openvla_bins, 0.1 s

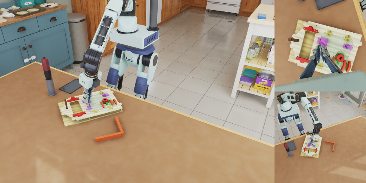R -263 37 1258, -24 68 69, 58 -47 67, 6. Base. Camera 773, 0 -84 -54

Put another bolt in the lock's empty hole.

128 130 129 128 128 128 7 128 128 128
